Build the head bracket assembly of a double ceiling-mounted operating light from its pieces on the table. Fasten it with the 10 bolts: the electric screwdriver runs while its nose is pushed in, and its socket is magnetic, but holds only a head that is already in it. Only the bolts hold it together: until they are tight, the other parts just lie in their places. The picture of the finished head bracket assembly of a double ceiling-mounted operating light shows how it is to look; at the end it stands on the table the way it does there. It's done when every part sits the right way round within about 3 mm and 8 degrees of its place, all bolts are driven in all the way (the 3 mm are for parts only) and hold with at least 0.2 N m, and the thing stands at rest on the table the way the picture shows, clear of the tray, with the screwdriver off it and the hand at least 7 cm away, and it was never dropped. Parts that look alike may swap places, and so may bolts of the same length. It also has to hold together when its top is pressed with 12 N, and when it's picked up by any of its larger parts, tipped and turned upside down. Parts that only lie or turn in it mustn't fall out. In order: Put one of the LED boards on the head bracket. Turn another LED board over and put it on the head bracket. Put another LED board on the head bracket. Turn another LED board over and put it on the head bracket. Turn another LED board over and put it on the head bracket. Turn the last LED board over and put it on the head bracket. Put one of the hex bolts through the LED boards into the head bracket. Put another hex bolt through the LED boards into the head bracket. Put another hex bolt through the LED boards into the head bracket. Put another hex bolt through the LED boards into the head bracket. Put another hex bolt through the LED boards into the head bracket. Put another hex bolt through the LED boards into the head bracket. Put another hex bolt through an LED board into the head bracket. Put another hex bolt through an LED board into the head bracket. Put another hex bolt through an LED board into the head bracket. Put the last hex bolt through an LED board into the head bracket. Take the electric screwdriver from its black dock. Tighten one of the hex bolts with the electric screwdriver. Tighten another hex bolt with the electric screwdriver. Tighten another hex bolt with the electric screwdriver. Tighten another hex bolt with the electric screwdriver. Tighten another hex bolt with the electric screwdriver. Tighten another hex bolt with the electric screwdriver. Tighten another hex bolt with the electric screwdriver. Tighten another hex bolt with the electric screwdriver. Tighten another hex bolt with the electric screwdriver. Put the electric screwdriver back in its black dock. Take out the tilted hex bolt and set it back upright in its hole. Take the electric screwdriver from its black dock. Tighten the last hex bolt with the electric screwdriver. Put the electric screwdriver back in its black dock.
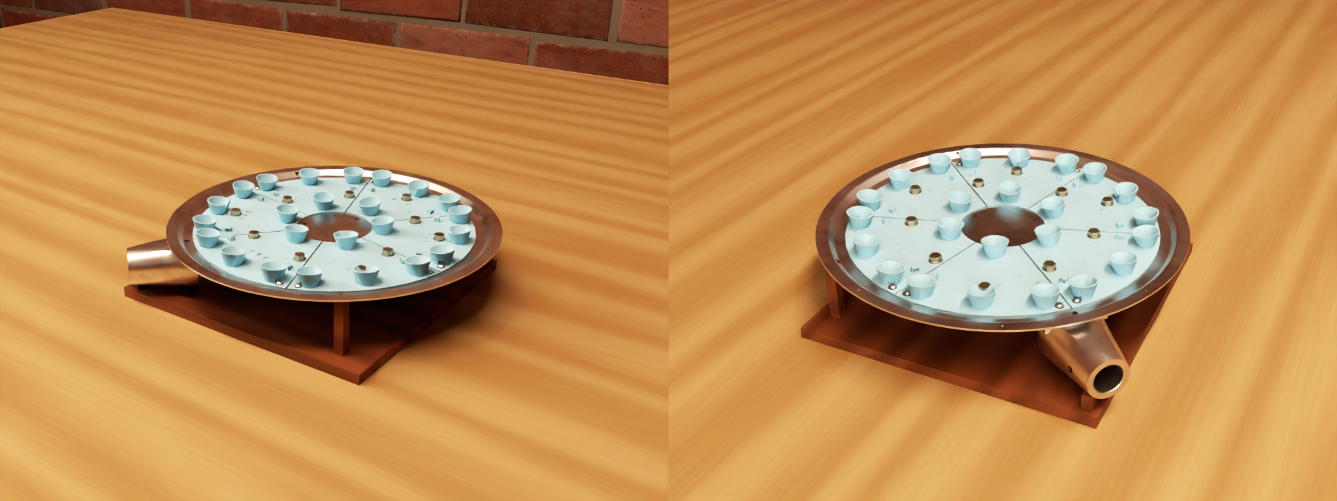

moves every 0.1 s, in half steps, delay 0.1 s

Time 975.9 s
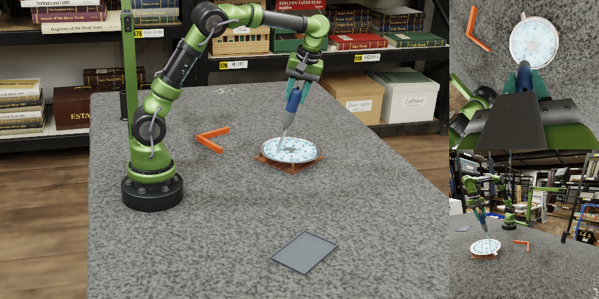C525 R551637629481597518597521488034e490570590

hold
hold
hold
hold
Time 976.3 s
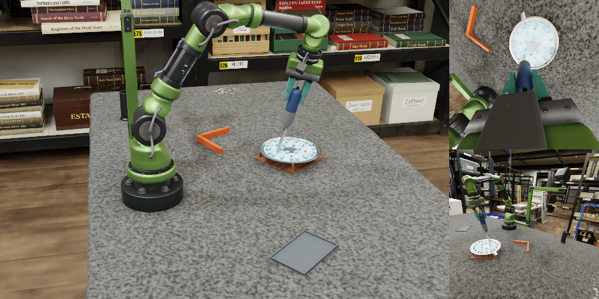C525 R551637629481597518597521488034e490570590

hold
hold
hold
hold
hold
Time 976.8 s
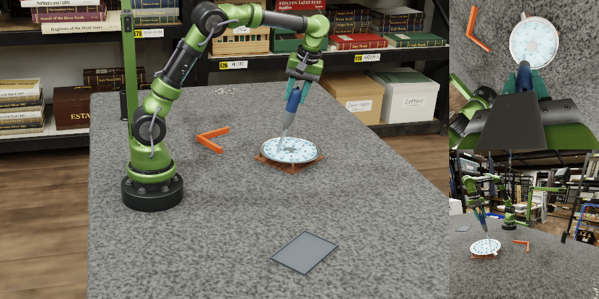C525 R551637629481597518597521488034e490570590

hold
hold
hold
hold
hold
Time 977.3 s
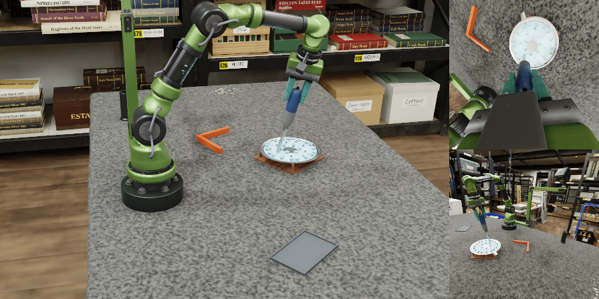C525 R551637629481597518597521488034e490570590

hold
hold
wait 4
R495500504497500499500
R490498506496502495500
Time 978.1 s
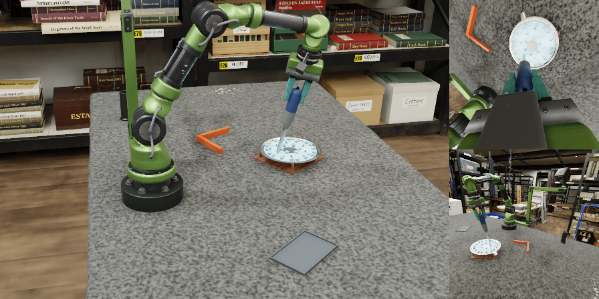C525 R551637629481597517597521488034e490570590

R481496512494502490500
R474496517490500485500
R469496521487500484500
R471498520489500483500
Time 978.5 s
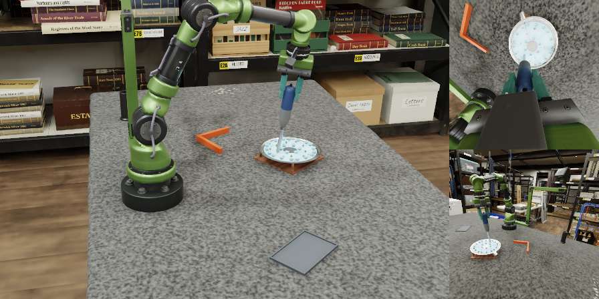C525 R546636632491599511599510486034e484567591

R476500516490500487500
R482500514493500492500
R490500506497500497500
hold
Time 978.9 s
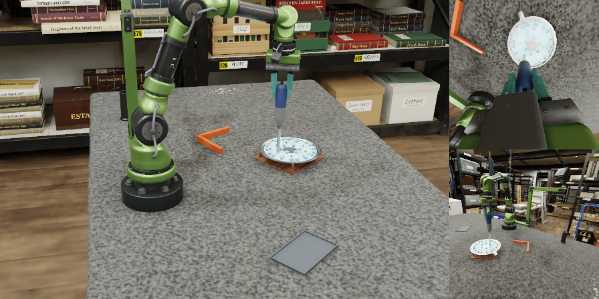C525 R542635635501600504599499486034e477564592

R498500501
hold
hold
hold
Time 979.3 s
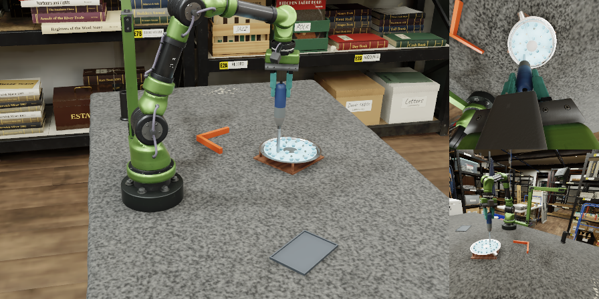C525 R542635635501600504599499486034e476564592

hold
hold
hold
hold
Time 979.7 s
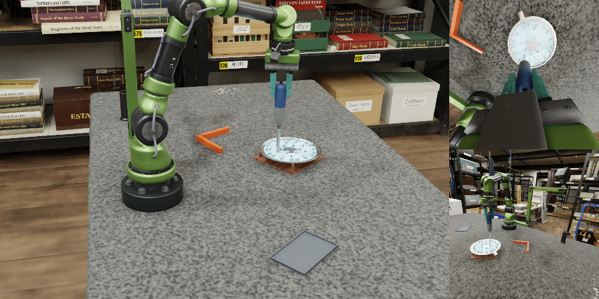C525 R542635635501600504599499486034e476564592

hold
hold
hold
hold
hold
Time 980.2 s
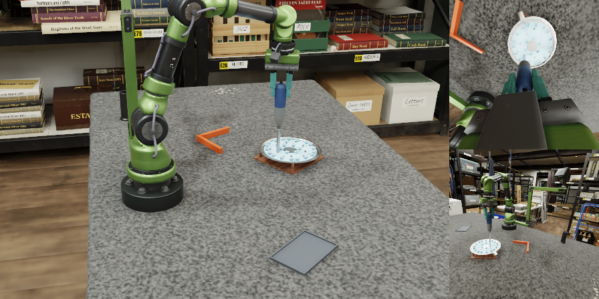C525 R542635635501600504599499486034e476564592

hold
hold
hold
hold
hold
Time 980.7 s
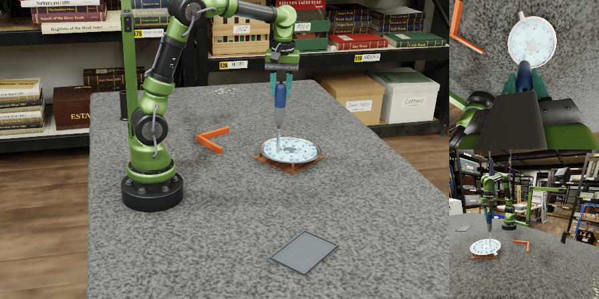C525 R542635635501600504599499486034e476564592

hold
hold
hold
hold
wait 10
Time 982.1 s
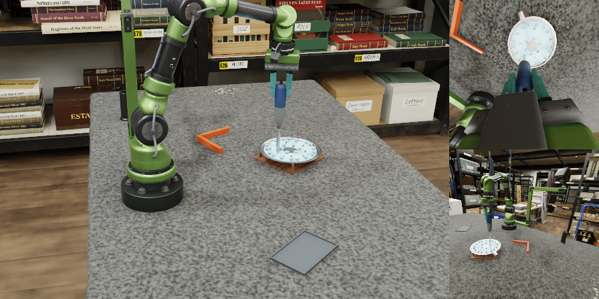C525 R542635635501600504599499486034e476564592

hold
hold
hold
hold
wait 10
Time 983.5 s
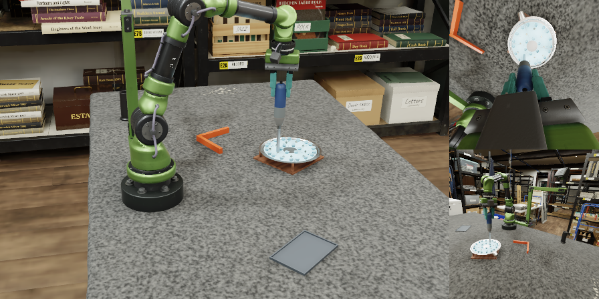C525 R542635635501600504599499486034e476564592

R500498500
R502496499
R503494497
R504488499
R501484502
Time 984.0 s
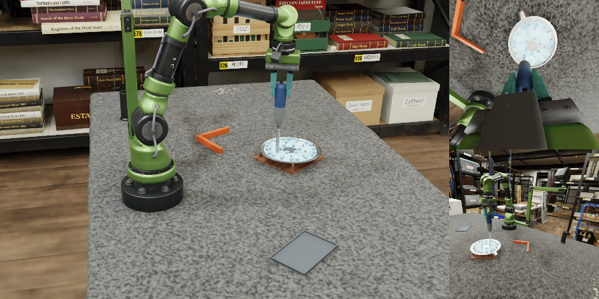C525 R542635635500600504599501486034e477564592

R500484506
R500488517
R501494523
R500496517
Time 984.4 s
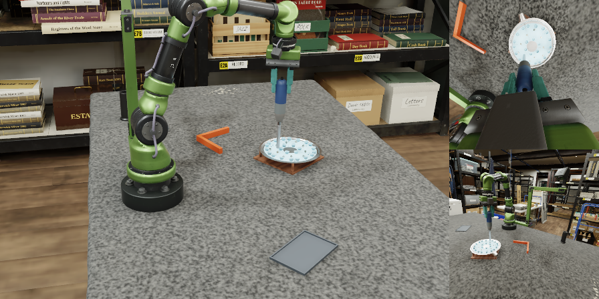C525 R542633637500600504599500486034e477565592

hold
hold
hold
hold
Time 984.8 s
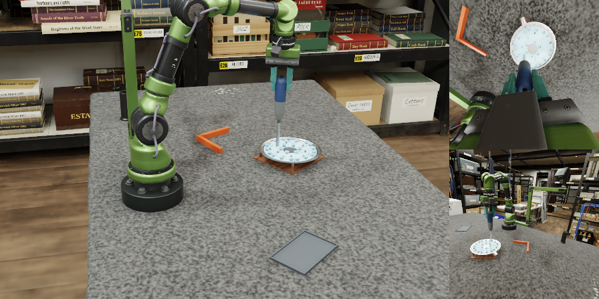C525 R542632639500600504599500486034e478565593

hold
hold
hold
hold
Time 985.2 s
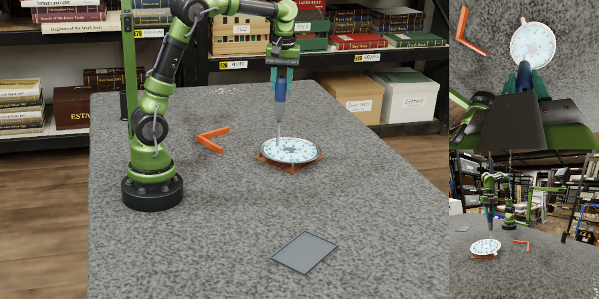C525 R542632639500600504599500486034e478565593

hold
hold
hold
hold
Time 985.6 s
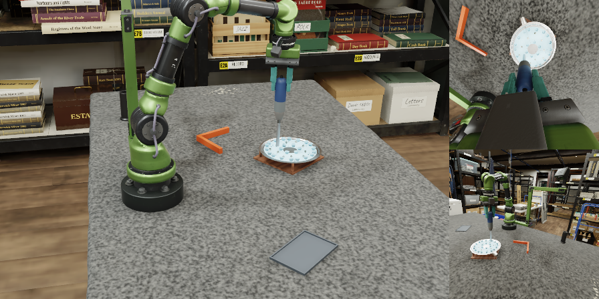C525 R542632639500600504599500486034e478565593

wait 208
R503498501498500501500
R513502499498500507500
R525506497498500516500
R529508497497500519500
R529508497498500516500
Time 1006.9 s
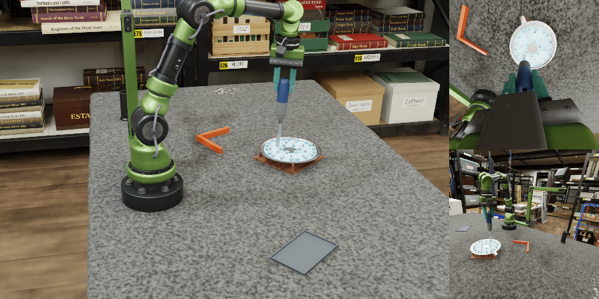C525 R545633639494600503599506486034e483567595

R527506498500500515500
R525506497498500516500
R523506497497500514500
R521506498498500512500
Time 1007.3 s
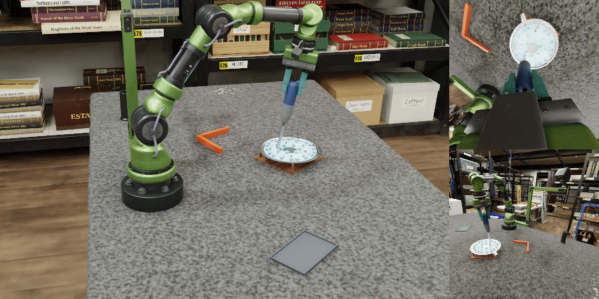C525 R550635638482598501597518486034e494574598

R519504499498500512500
R517504500500500511500
R513504499499500509500
R510502498
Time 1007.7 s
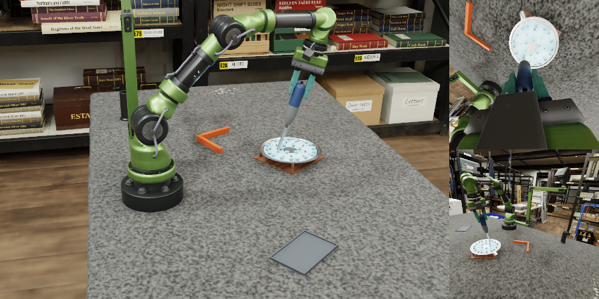C525 R555636638473596500595527486034e502581601

R506500500499500503500
R504500499499500503500
hold
R500498500
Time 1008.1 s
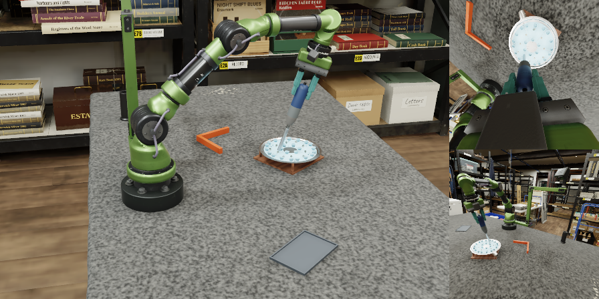C525 R556637638470596499595529485034e504584602

hold
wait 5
R500498500501500502500
hold
hold
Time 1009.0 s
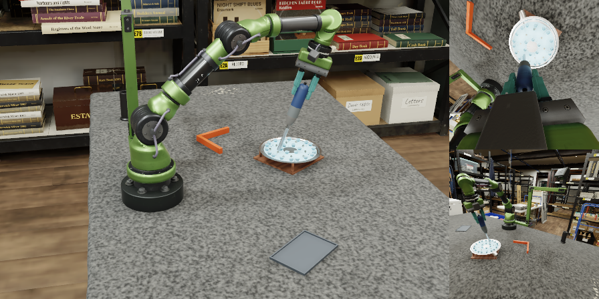C525 R556637638470595500594530485034e505585602

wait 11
R498500501
hold
R498500501
hold
hold
hold
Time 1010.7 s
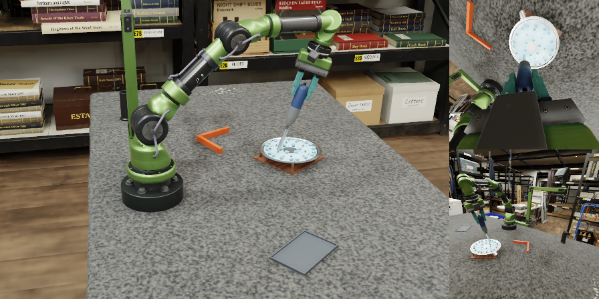C525 R556637638470595500594530485034e505584602

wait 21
R502498499
hold
R500498500500498500500
hold
hold
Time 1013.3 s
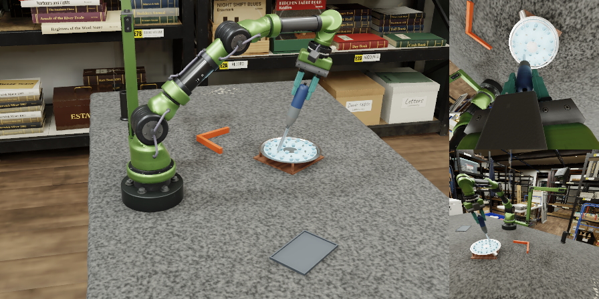C525 R556637638470595499594530486034e505585602

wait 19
R499498498500502500500
hold
R499498498
hold
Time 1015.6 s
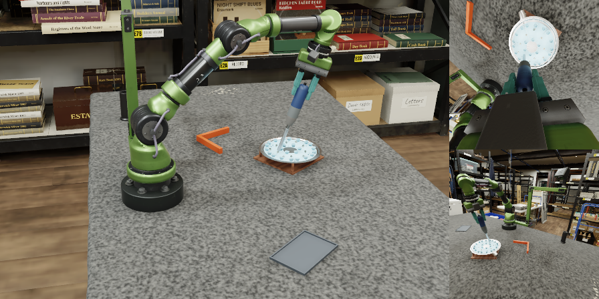C525 R556637638470595500594529486034e504584602

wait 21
R498498501500498500500
hold
R499498503
hold
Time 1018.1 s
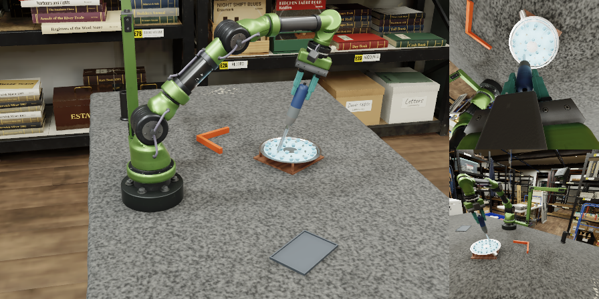C525 R556637638470596499595529486034e504584602

R500500500
hold
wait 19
R500498500499498503500
R500496500
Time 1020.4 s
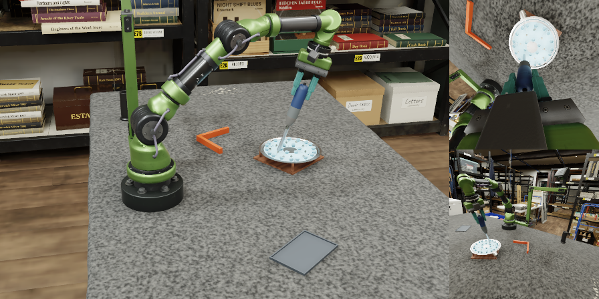C525 R556637638470595499595529486034e504584602

R500496500500498500500
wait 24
R500500500
hold
R501500502
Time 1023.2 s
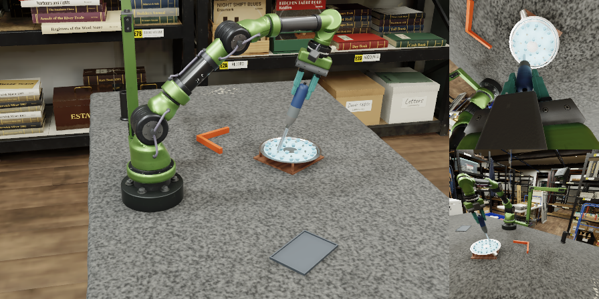C525 R556637638470595499595530488034e505585602

hold
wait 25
R499498498
R499498498500502500500
R499498498
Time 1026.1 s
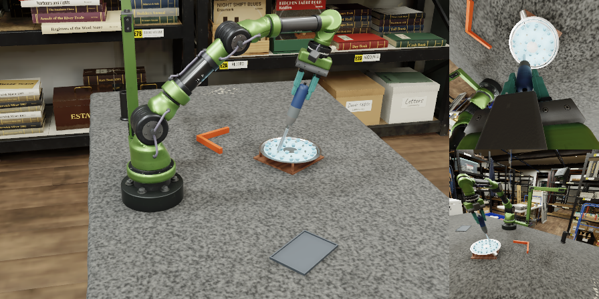C525 R556637638470595499595530488034e505585602

hold
hold
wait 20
R498500501
R498502501
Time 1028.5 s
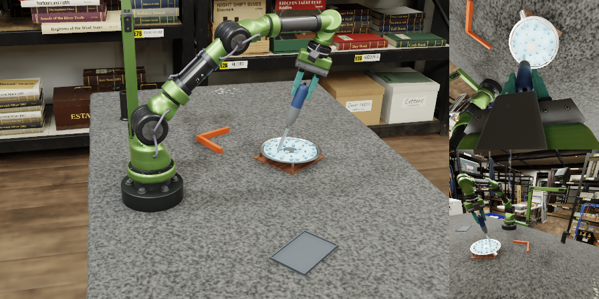C525 R556637638470595499595530487034e505584602

R500504500
R500504500
hold
R500502500
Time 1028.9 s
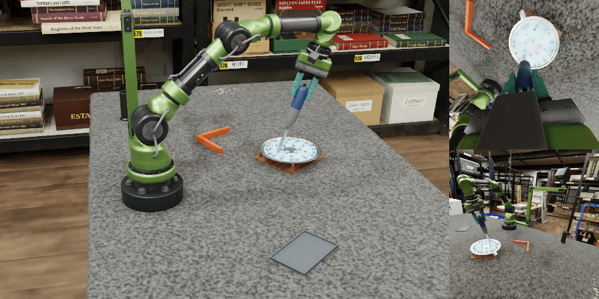C525 R556638638470595499595530487034e505584602

hold
hold
hold
hold
